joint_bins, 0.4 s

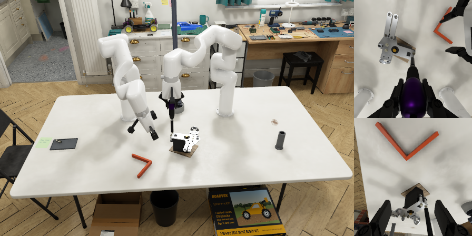R joints -46 6 62 120 14 59 78, 497 -160 955, -10 27 -96, -94 -35 0, 80. L joints 37 6 12 97 0 77 -132, 402 -50 1066, -1 -2 -100, 0 -100 2, 36. Camera 1769 -90 1938, -82 4 -58, 6 100 -2

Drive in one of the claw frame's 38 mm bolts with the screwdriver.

128 128 128 128 128 128 128 228 128 128 128 131 128 125 128 0
